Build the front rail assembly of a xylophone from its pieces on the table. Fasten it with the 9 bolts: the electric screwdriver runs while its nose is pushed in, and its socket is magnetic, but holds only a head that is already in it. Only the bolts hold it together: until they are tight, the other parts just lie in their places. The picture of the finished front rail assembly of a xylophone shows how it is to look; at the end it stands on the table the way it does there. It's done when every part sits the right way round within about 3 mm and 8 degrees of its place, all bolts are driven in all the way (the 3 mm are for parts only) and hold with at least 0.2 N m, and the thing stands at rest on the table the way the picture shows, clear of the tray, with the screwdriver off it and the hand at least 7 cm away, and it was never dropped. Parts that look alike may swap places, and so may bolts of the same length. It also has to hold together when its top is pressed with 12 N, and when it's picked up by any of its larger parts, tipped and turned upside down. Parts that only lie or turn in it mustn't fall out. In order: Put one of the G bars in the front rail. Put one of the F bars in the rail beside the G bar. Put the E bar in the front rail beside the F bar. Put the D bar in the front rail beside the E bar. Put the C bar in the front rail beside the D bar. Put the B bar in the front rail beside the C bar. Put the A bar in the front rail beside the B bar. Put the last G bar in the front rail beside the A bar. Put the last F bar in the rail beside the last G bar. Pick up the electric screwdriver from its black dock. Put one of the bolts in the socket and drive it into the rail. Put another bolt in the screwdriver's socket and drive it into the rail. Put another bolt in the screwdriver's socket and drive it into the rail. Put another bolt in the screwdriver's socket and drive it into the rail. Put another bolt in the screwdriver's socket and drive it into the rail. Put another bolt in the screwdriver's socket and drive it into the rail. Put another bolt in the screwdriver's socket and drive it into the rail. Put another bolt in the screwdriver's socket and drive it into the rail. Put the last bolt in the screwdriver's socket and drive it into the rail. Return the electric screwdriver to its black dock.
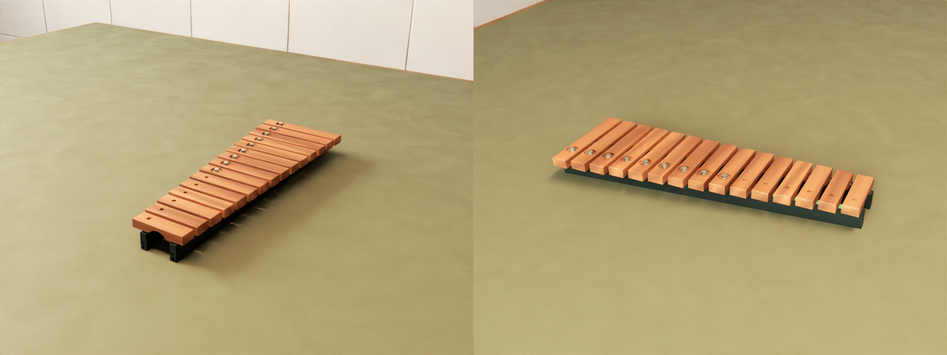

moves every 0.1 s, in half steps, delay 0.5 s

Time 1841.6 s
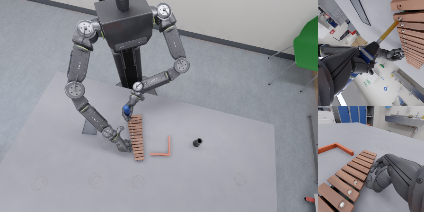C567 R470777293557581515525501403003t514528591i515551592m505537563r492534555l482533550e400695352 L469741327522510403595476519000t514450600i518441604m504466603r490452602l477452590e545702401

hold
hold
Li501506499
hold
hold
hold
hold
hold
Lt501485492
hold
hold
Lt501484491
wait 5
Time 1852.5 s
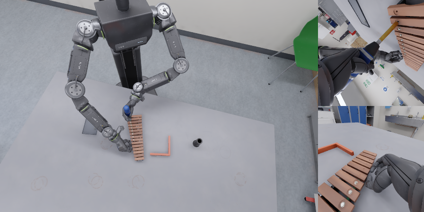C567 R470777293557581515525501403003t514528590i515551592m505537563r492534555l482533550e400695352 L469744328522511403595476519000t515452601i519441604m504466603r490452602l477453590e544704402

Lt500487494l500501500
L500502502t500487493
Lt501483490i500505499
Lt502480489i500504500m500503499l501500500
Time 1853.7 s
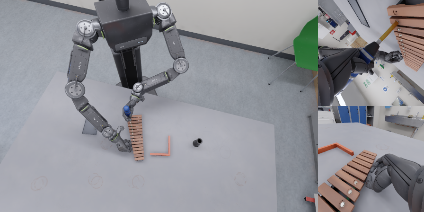C567 R470777293557581515525501403003t514528591i515551592m505537563r492534555l482533550e400695352 L469744327522511403595476519000t515450600i518441604m504466603r490452602l477453591e544704402

Lm500503498
L500504502t501482490l501501500
hold
hold
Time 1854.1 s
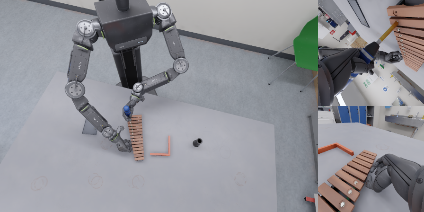C567 R470777293557581515525501403003t514528591i515551592m505537563r492534555l482533550e400695352 L469744328522511403595476519000t515451601i518442604m504466603r490452602l477453591e544704402

Lt501484491
hold
Li500506499
Lt500485492
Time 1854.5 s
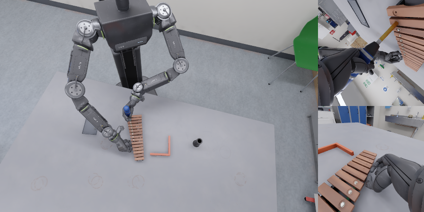C567 R470777293557581515525501403003t514528591i515551592m505537563r492534555l482533550e400695352 L469744327522511403595476519000t515452601i518441604m504466603r490452602l477453591e544704402

L501504504
Li500505499l502502499
Lt500484491
hold
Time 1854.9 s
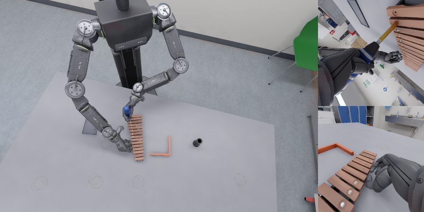C567 R470777293557581515525501403003t514528591i515551592m505537563r492534555l482533550e400695352 L469745327522511403595476519000t515450601i518441604m504466603r490452602l477453591e544704402

L502504501t501483491l501500500
Lt501485492
Lt500486492i500507499l499498501
L500498502500500500500t501483489i499506499m500507497r500501500l499499501
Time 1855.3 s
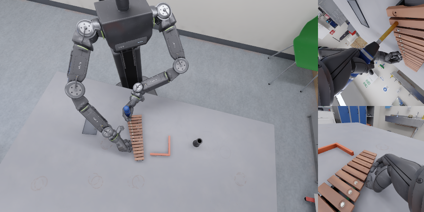C567 R470777293557581515525501403003t514528591i515551592m505537563r492534555l482533550e400695352 L469745328522511403595476519000t515451601i519441604m504466603r490452602l477453591e544704403

hold
Ll500501500
Lr500503499
hold
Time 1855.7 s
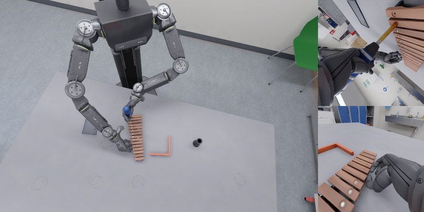C567 R470777293557581515525501403003t514528591i515551592m505537563r492534555l482533550e400695352 L469745328522511403595476519000t516447599i519439604m504464603r490452602l478452591e544705403

Lm500507496r500502499
Lr500499500
L502494501t502483489
L502490501l501501500
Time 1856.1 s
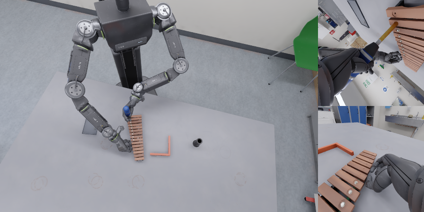C567 R470777293557581515525501403003t514528591i515551592m505537563r492534555l482533550e400695352 L469745327522511403595476518000t516447599i518439604m504464604r490452602l477451592e544704403

Lr500501500
L500490502498500500500r500502499
Lt502484490r500503499
Rt501500499 Lr500501500
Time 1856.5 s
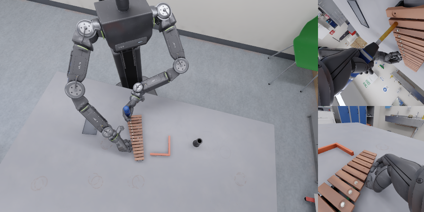C567 R470777293557581515525501403003t514528591i515551592m505537563r492534555l482533550e400695352 L469745328522511403595476518000t516447599i518439604m504465603r490455602l477452591e544704403

Li499507499
Lt499483488m500504496l500501500
Lt498479487m501508496r500501499
Lt499482488i500507499l499501500
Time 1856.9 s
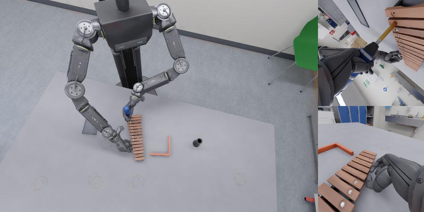C567 R470778293557581515525501403003t514528591i515551592m505537563r492534555l482533550e400695352 L469744327522511403595476519000t517446599i518439604m504465603r490454602l478452591e544704402

Rt500500501 Lt499484490i500508499m501504500
Lt500483489r500501500l500502499
Lm501505498
Rt499499501 Ll501500500
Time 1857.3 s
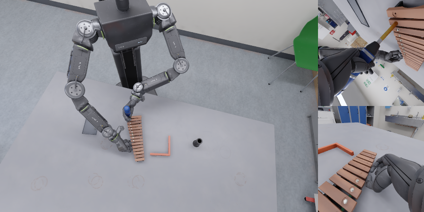C567 R470777293557581515525501403003t515528590i515551592m505537563r492534555l482533550e400695352 L469744327522510403595476519000t519448600i517439604m504464603r490455602l478452592e545704403

Lm501507496
L501498504r500499500
Lm500507496l500501500
hold
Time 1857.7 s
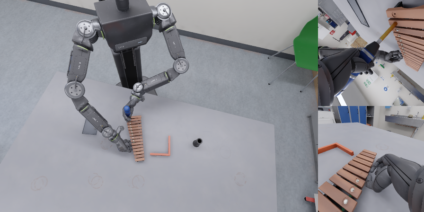C567 R470777293557581515525501403003t515528590i515551592m505537563r492534555l482533550e400695352 L469744327522510403595476519000t518448600i517439604m503464604r489456601l476452592e544704403

Rt500500499 Lm500506497r500501500
Ll501500500
Lm501505498
Lr500499500
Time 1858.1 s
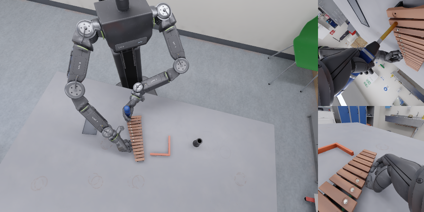C567 R470777293557581515525501403003t514527591i515551592m505537563r492534555l482533550e400695352 L469744327522510403595476519000t518448600i517440604m504464604r490456601l477452592e544704403

Lt499483489l500501500
L500502502
L500504502r500501500
hold
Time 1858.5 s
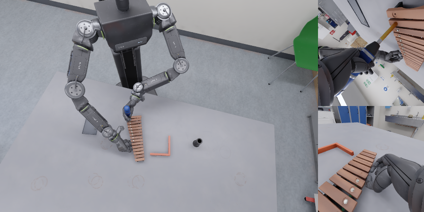C567 R470777293557581515525501403003t514527590i515551592m505537563r492534555l482533550e400695352 L469744327522510403595476519000t518448600i517440604m504464603r489456601l477453592e545704403

L501504504l501500500
Lr500499500
Li501507499
hold
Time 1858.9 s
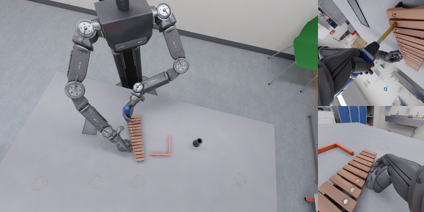C567 R470777293557581515525501403003t514527590i515551592m505537563r492534555l482533550e400695352 L469744327522510403595476519000t518448600i517440604m503464604r489456601l477453592e544704403

L502504501r501501500
hold
L500504502
L500498502500500500500
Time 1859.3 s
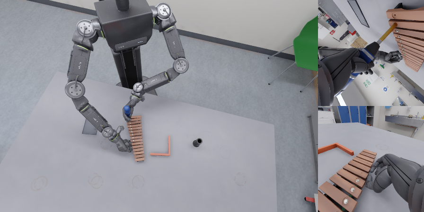C567 R470777293557581515525501403003t514527590i515551592m505537563r492534555l482533550e400695352 L469744328522511403595476519000t517448600i517440604m503464604r489456601l477452592e544704403

Lt500484490l500502499
hold
Rt501500501
Lm501504498
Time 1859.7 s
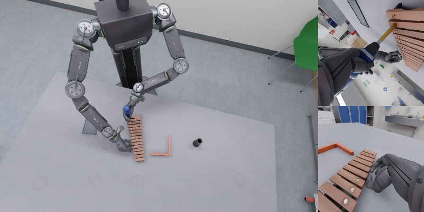C567 R470777293557581515525501403003t514527590i515551592m505537563r492534555l482533550e400695352 L469745327522511403595476519000t517447599i517439604m503464604r490456601l477452592e544704403

Lt501484490r499499500l500499501
L501500504
L501496504498500500500
L503490503r500501500
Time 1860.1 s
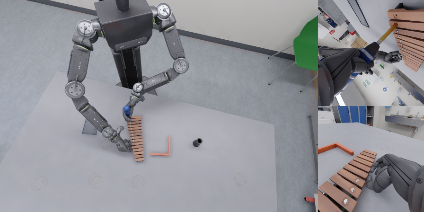C567 R470777293557581515525501403003t514527590i515551592m505537563r492534555l482533550e400695352 L469744327522511403595476519000t517447599i518440604m503465603r490456601l477454591e544704402

L503490503t501484490
hold
L501492504r500499500
hold
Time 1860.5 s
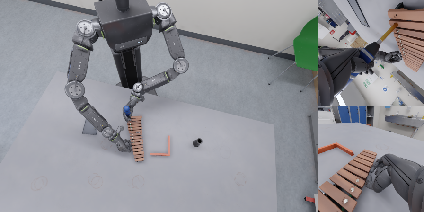C567 R470777293557581515525501403003t514528591i515551592m505537563r492534555l482533550e400695352 L469744327522511403595476519000t517447600i518440604m504465604r490455601l476452592e544704403

Lt501485491
Lr500501500
Lm500504498
Lt501484490
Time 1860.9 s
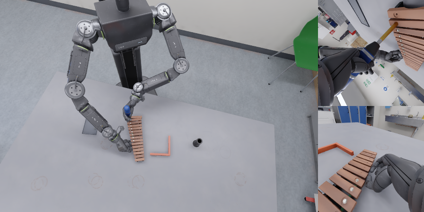C567 R470778293557581516525501403003t515527591i515551592m505537563r492534555l482533550e400695352 L469743327522510403595476519000t518447599i518440604m504465604r490456601l476452592e545704403

Lr500499500
Rt500500499 Lm500503498
Lm501503499
Lr500501500l501501499
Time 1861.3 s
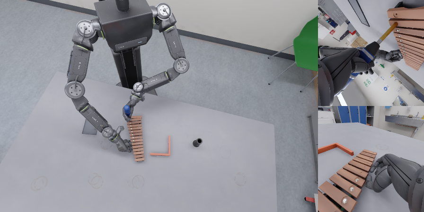C567 R470777293557581515525501403003t515527591i515551592m505537563r492534555l482533550e400695352 L469743327522510403595476519000t518448600i518440604m504465604r490456601l476452592e545704403

Lt501485491
Rt500500501 Lm500505497
Lm499507496r500499500l499501500
hold
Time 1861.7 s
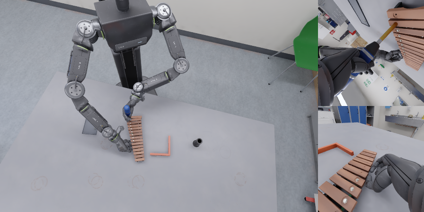C567 R470777293557581515525501403003t515528590i515551592m505537563r492534555l482533550e400695352 L469743327522510403595476519000t518447600i518440604m503465603r490455601l476452592e545704403

Lm501503499
Lm500502500r500501500l500499500
Lm500502499
Lm500504498
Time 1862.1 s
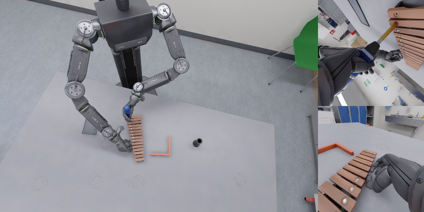C567 R470778293557581515525501403003t515527590i515551592m505537563r492534555l482533550e400695352 L469743327522510403595476519000t519448600i518440604m504464604r490456601l477453591e545704403

Lr500499500l500501500
hold
hold
Lt501485491r500501500
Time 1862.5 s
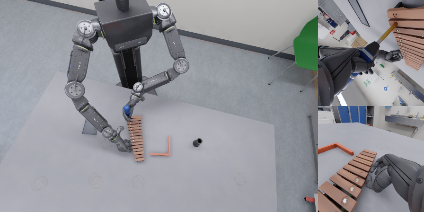C567 R470777293557581515525501403003t515528591i515551592m505537563r492534555l482533550e400695352 L469743327522510403595476519000t518448600i518440604m504464604r490455601l476454591e545704403

Rt500500499 Ll500499500
hold
Lr501500500
Lr500499500l500501500
Rt500500501
hold
Li499508498r500501500
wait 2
Li500507499r500499500
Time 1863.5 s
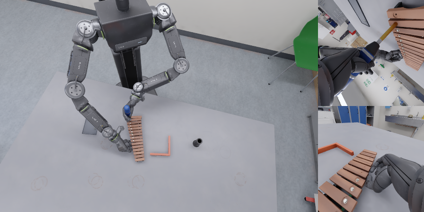C567 R470777293557581515525501403003t514528590i515551592m505537563r492534555l482533550e400695352 L469743327522510403595476519000t518448600i518440604m503464604r490456601l476452591e545704403

hold
Ll500499500
Lr500501500
Lr500502499
Lt501486492l500501500
Lr501500500
hold
Rt500499500
Lt501485491r500501500l500499500
L501498504
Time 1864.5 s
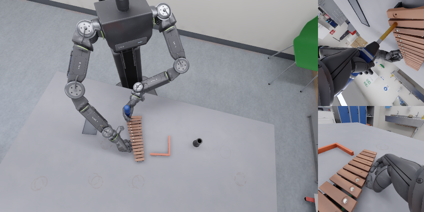C567 R470777293557581515525501403003t514528591i515551592m505537563r492534555l482533550e400695352 L469743327522510403595476519000t518448600i517440604m503464604r490456601l476453591e545704403

Rt501500500 L499500504t500485491
Lm501504498r500499500l500501500
L501500504t500486492
L500500502
Lr500501500
Lr500502499
hold
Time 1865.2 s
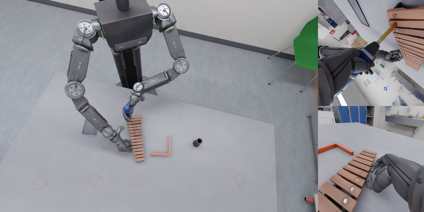C567 R470778293557581515525501403004t514527591i515551592m505537563r492534555l482533550e400695352 L469743328522510403595476519000t518448600i517440604m503464604r490456601l476452591e545704403

L501498504r500499500
Lr500499500
Lr500501500
Rt500501499 L501498504
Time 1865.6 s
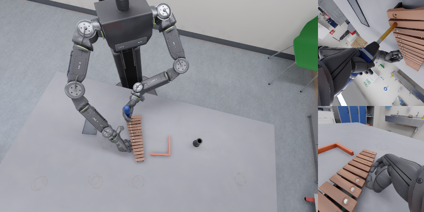C567 R470778293557581515525501403004t515527591i515551592m505537563r492534555l482533550e400695352 L469744327522510403595476519000t518449600i517440604m503464604r490456601l476453591e544704403

Lr500501500
Lr500499500
L503498503
Rt500500501 L503500503
Lr500501500
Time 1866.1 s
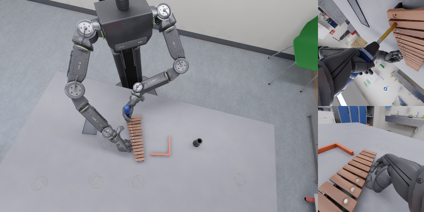C567 R470778293557581515525501403004t515527591i515551592m505537563r492534555l482533550e400695352 L469744327522510403595476519000t518449600i517440604m503464604r490456601l476453591e544705403

hold
L500500502l500499500
Rt500499500
Lr500499500
Ll500501500
hold
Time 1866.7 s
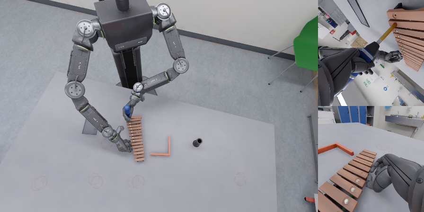C567 R470777293557581515525501403003t515528590i515551592m505537563r492534555l482533550e400695352 L469744328522510403595476519000t518449600i517440604m503464604r490456601l476453591e544705403

Lr500501500
L500502502
L501502504l501500500
Lr500499500
hold
L500502502
Lr500501500
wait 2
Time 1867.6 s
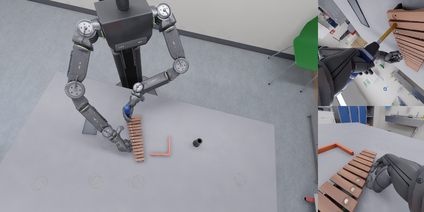C567 R470777293557581515525501403003t514527590i515551592m505537563r492534555l482533550e400695352 L469744328522511403595476519000t518449600i517440604m503464604r490456601l476453592e544705403

hold
Lr500499500
hold
L502502501l499500500
